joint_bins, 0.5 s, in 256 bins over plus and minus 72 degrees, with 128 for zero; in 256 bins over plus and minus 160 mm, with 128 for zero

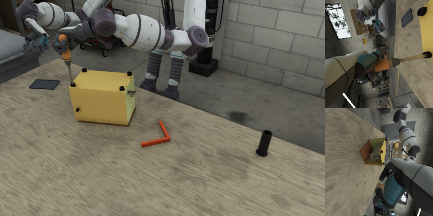R joints 40 37 -3 97 82 -71 -109, 772 -327 257, 79 14 -60, -18 98 0, 16, tips 24 33 133, 26 83 135, 9 54 92. L joints 70 24 -42 86 72 -45 -91, 910 -16 370, 86 -23 -45, 23 97 -6, 0, tips 86 -117 98, 31 -40 87, 7 -41 72. Torso joints 523. Base. Camera 1609 871 856, -71 -39 -58, -48 88 0

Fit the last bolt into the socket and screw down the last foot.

128 128 128 128 128 128 128 33 128 128 128 128 128 128 128 128 128 128 128 128 128 127 128 128 0 128 128 128 128 128 128 128 128 128 128 128 128 128
